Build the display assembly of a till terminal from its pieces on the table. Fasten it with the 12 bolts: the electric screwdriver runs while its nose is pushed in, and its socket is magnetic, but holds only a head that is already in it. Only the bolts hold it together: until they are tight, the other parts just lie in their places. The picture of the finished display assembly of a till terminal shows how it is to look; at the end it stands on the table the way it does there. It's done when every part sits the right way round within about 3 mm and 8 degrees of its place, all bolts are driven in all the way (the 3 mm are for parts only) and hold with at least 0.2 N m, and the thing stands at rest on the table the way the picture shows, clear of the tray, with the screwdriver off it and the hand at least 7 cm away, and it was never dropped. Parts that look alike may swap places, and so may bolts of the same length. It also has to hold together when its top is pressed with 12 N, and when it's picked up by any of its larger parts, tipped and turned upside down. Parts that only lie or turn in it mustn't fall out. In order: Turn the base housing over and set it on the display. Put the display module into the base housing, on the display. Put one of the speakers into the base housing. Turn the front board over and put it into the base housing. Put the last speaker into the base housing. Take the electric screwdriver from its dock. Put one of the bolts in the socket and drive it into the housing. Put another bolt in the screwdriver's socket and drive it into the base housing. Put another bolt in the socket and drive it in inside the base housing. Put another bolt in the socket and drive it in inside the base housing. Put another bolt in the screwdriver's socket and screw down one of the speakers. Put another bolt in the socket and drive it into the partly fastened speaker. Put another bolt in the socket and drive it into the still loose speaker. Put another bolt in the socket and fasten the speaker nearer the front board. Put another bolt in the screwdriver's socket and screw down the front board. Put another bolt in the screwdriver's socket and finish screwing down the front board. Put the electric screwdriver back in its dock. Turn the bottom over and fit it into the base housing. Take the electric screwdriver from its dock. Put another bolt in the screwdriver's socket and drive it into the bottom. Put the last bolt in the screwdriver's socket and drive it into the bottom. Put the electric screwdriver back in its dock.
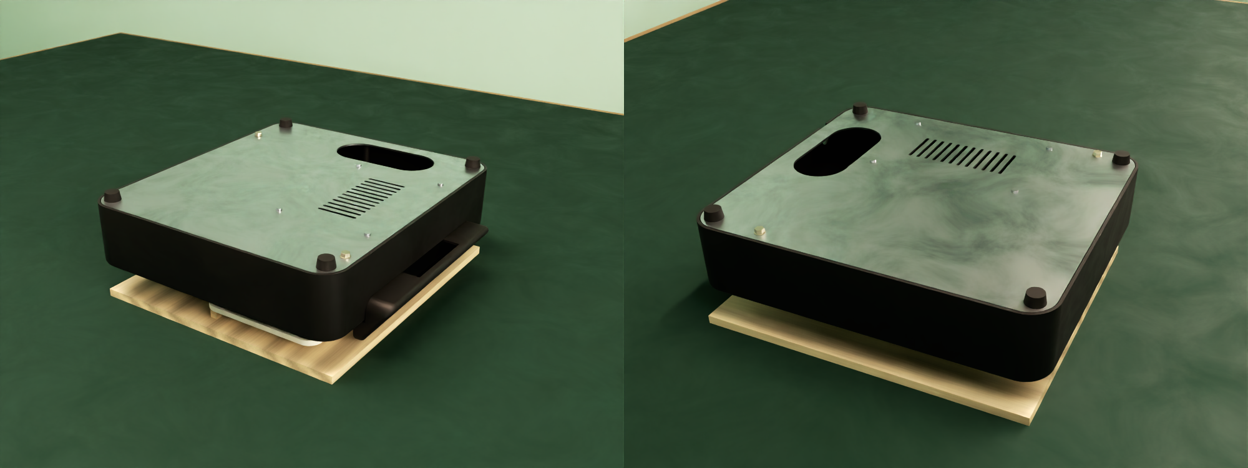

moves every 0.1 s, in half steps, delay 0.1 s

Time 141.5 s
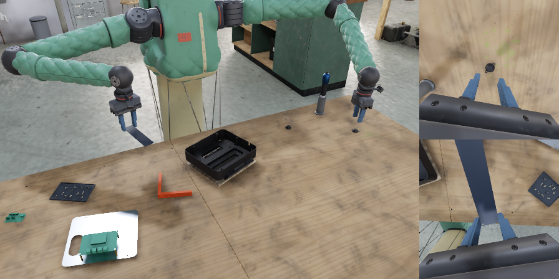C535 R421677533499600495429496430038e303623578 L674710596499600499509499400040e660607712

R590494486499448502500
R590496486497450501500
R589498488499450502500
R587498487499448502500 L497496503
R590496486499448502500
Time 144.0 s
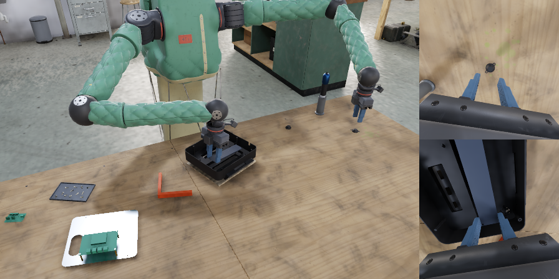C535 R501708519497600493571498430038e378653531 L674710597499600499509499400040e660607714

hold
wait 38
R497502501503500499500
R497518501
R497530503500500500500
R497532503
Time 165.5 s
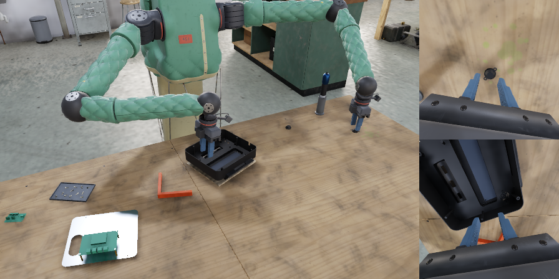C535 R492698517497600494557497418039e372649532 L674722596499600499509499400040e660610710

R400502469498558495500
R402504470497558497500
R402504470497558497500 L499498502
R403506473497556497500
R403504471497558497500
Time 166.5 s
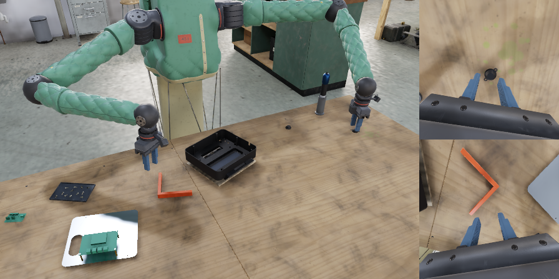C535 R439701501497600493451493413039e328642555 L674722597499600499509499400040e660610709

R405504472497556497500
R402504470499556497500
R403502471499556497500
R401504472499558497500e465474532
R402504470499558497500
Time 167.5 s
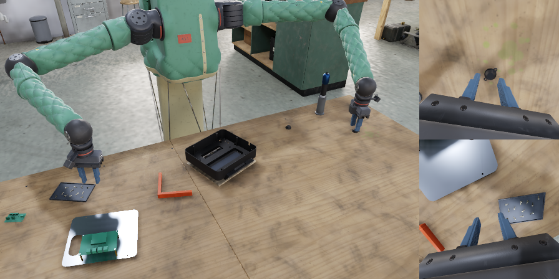C535 R386704483496600495400496506039e304628577 L674722596499600499509499400040e660610709

R403504473499558497500
R405502472499556497500
R401502472500558500500
R404504473500556500500
R403502473498558499500
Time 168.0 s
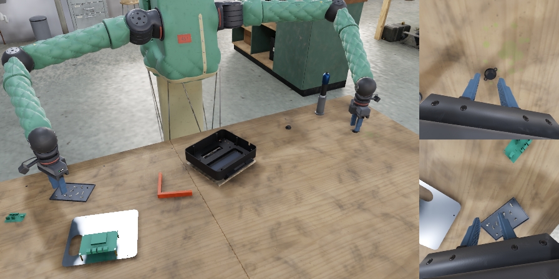C535 R359706474495600498419497558039e300624583 L674722596499600499509499400040e660610709

R404502473498558499500
R403504473501558498500
R409504473501556498500
R413504473500554500500
R419502476499550502500
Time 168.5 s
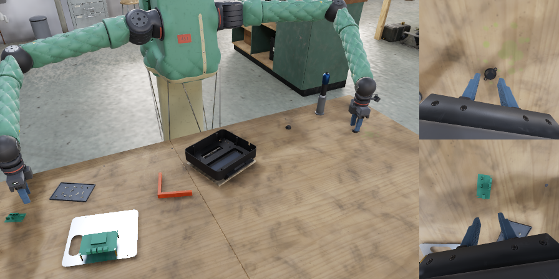C535 R333708466496600501461498592039e298622585 L673722596499600499509499400040e660610709

R433500482500540500500e511506485
R454498490500528500500
R470496493499518502500
R484498497499510502500
R494494499
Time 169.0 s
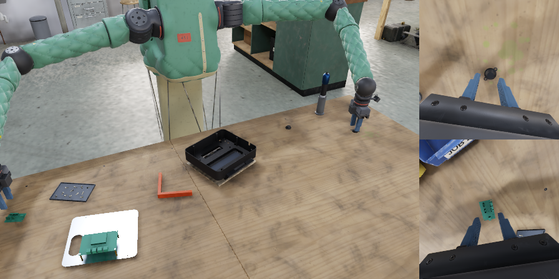C535 R318709462497600502490497599039e299623584 L673722596499600499509499400040e660609708

hold
hold
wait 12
L501502503
L500508500
L500514500
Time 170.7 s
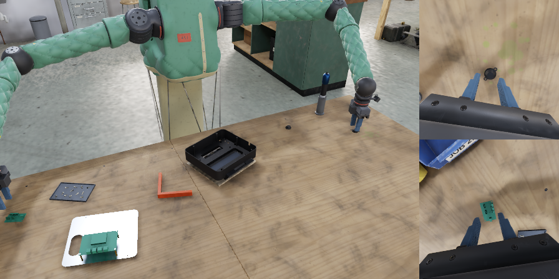C535 R318709461496600502491498600039e299623584 L673723596499600499509499400040e660609708

L502514501
L502512501
L499510502
L498506504
hold
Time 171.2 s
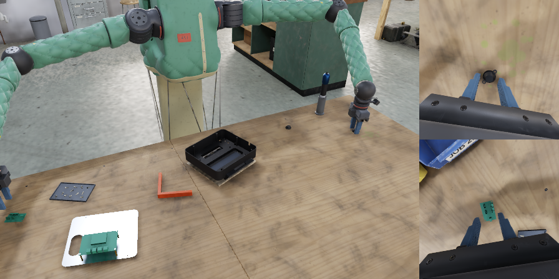C535 R318709461496600502491498600039e299623584 L673727596499600499509499400040e661611706

L501500503
L501500503500500500493
hold
hold
L501498503
L501498503498500499497
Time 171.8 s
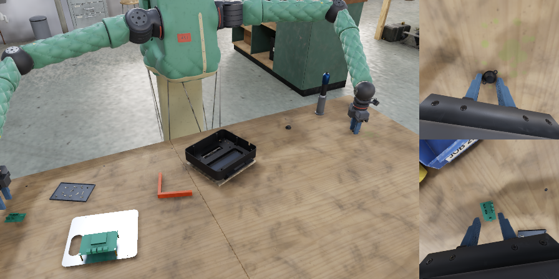C535 R318709461496600502491498600039e299623584 L673727596499600499509499400032e661611706

hold
hold
L501498503500500500495
hold
L502498501500500500490
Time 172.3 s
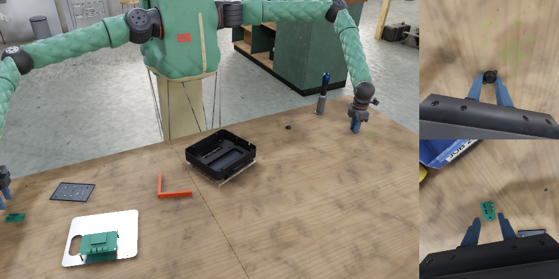C535 R318709461496600502491498600039e299623584 L673727596499600498509498400027e661611707

L502498501500500500490
L499498502499500502490
L498490504
L501478503
L501474503
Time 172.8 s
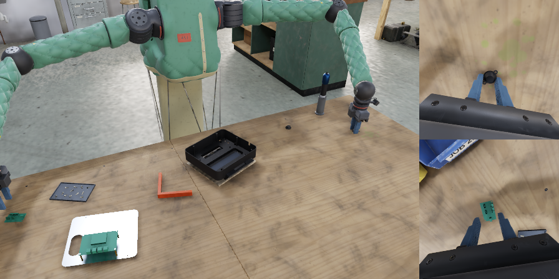C535 R318709461496600502491498600039e299623584 L673726596499600498509498400027e660611707

L501478503
L501484503
L501488503
L502492501
hold
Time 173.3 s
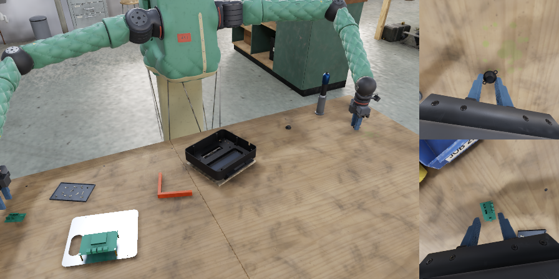C535 R318709461496600502491498600039e299623584 L673721596499600498509498400027e660610709

L499498502
hold
hold
hold
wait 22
L501490503
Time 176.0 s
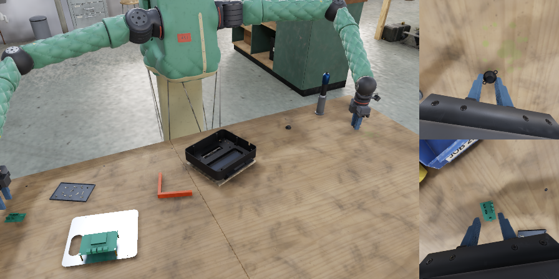C535 R318709461496600502491498600039e299623584 L673721596499600498509498400027e660610709

L499470502
L487452494500504500500
L466442484500512500500
L443446471500520500500
L425466463500526500500e501484454
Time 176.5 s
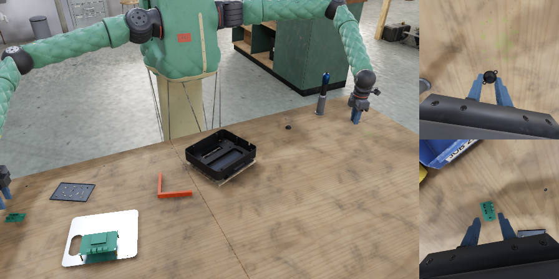C535 R318709461496600502491498600039e299623584 L666709592499600498500498400027e660607710

L413486460502528501500
L410490456500530500500
L410492456500530500500e497492430
Re503514493 L410490456499530502500
L410488456499530502500
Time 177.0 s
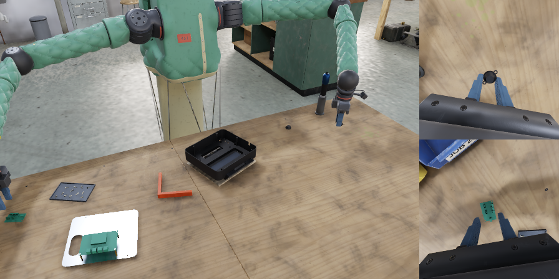C535 R318710461496600502491498600039e299623584 L644707580499600499475499403027e660604698

L412488457500530500500e493486420
Re510508489 L409492458500530500500
L409494458499530502500e487490415
Re506518492 L410494456499530502500
L409486454500532500500e479490411
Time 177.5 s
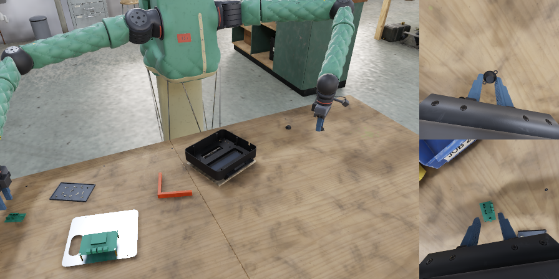C535 R318709461496600502491498600039e299622584 L616704566498600499446499416027e657602676

L409492458500532500500
L411486454499530502500
L409494458499530502500e470496407
Re510512489 L411490454500530500500
L411488454500530500500
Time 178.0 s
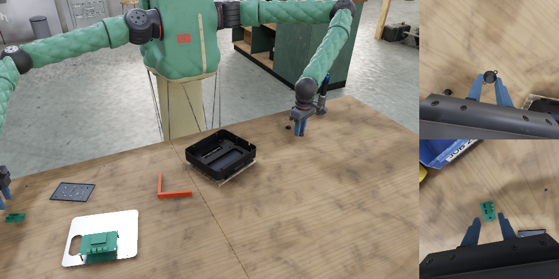C535 R318709461496600502491498600039e299622584 L593702554498600500425499434027e652600658

L412494457500530500500e460502411
L413490455497530501500
L410490456499530502500
L411490459500530500500e448500412
L408488455498530499500
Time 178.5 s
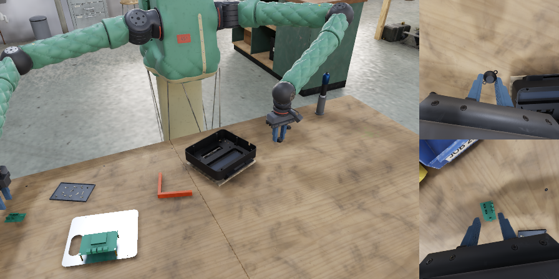C535 R318709461496600502491498600039e299622584 L568701541498600501409499458027e642599636

L408488455497530501500
L410490456499530502500e438506419
L410490456499530502500
L414490458500530500500
L412490457500530500500
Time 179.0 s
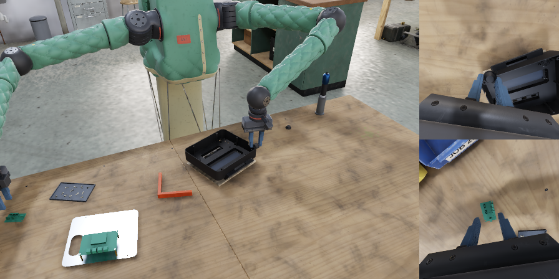C535 R318709461496600502491498600039e299623584 L540698526499600501401499489027e624598611

L411492459500530500500e426510426
L412492457497530501500
L412490457497530501500
L416496461500528500500
L424510465500526500500
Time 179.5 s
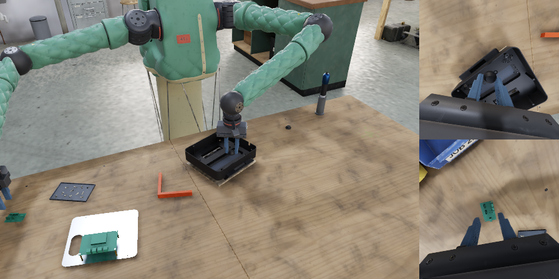C535 R318709461496600502491498600039e299622584 L515697513499600502401499517027e605600595

L440526472499520502500
L467534485497512501500e455530468
L489530495
L499518502
L502512505
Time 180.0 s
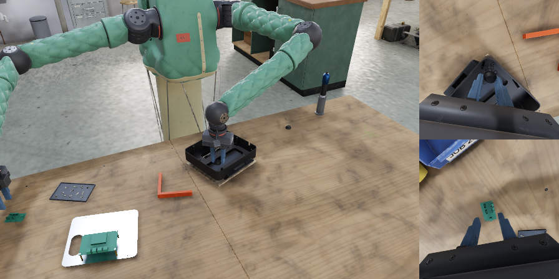C535 R318709461496600502491498600039e299621584 L506705509499600502404499527027e597604589

L501500503
hold
hold
hold
hold
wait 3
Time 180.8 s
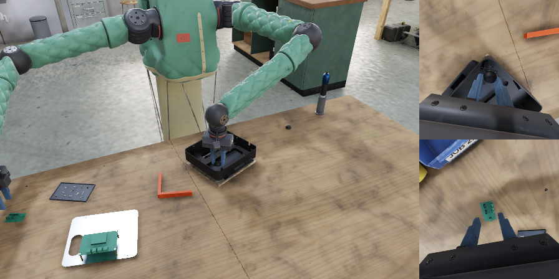C535 R318709461496600502491498600039e299621584 L506706509499600501404499527027e597606589

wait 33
L501504503
L502516501498500504500
L502528501496500505500
L501534503493500506500
L499532502492500507500
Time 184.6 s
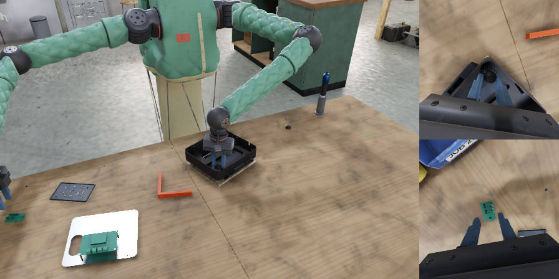C535 R318709461496600502491498600039e299621584 L506711509497600499404497527027e597609589

L499526502495500506500
L499518502496500505500
L501512503497500503500
L501504503
L501500503
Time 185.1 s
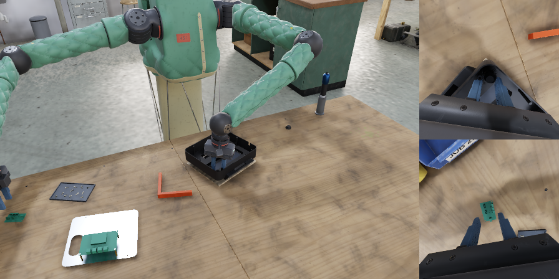C535 R318709461496600502491498600039e299621584 L506717509492600495404494527027e599614590

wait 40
L501498503
hold
L501500503
L501500503
L503500503
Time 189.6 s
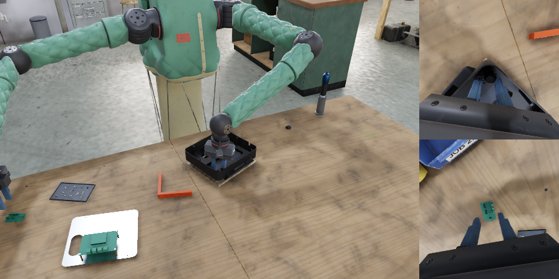C535 R318709461496600502491498600039e299621584 L506718509493600495404494527027e599614590

hold
L503500503
L502500505503498499500
L504498506504498495500
L503498503505500494500
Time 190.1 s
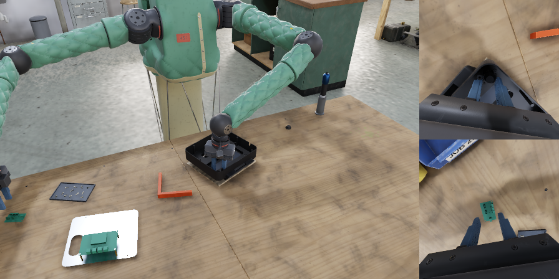C535 R318709461496600502491498600039e299621584 L506718509494600496404495527027e599615590

L501498503507500494500
L499500502508500493500
hold
L499498502501500498500
hold
